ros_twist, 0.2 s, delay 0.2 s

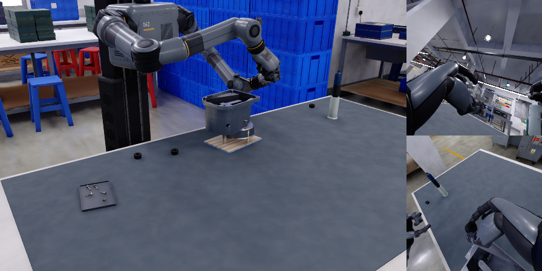R 561 128 279, -47 51 -72, 88 23 -41, 12, tips 16 26 123, 25 64 125, 6 45 63, -14 43 56. L 487 348 204, 78 -63 1, -45 -57 -69, 29, tips 17 -15 123, 26 -77 124, 6 -44 75, -13 -40 67. Base. Camera 1235 -1138 613, -56 73 -39, 79 61 0

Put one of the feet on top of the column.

right_twist: {linear: {x: -0.030, y: -0.186, z: 0.007}, angular: {x: -0.46, y: -0.48, z: 0.11}}
right_gripper: {position: 0.000}
right_thumb: {thumb_x: 0.000, thumb_y: 0.000, thumb_z: 0.000}
right_index: {index_x: 0.000, index_y: 0.000, index_z: 0.000}
right_middle: {middle_x: 0.000, middle_y: 0.000, middle_z: 0.000}
right_ring: {ring_x: 0.000, ring_y: 0.000, ring_z: 0.000}
left_twist: {linear: {x: 0.027, y: 0.185, z: -0.052}, angular: {x: 0.19, y: 0.64, z: 0.14}}
left_gripper: {position: 0.029}
left_thumb: {thumb_x: 0.000, thumb_y: 0.000, thumb_z: 0.000}
left_index: {index_x: 0.000, index_y: 0.000, index_z: 0.000}
left_middle: {middle_x: 0.000, middle_y: 0.000, middle_z: 0.000}
left_ring: {ring_x: 0.000, ring_y: 0.000, ring_z: 0.000}
cmd_vel: {linear: {x: 0.000, y: 0.000}, angular: {z: 0.00}}
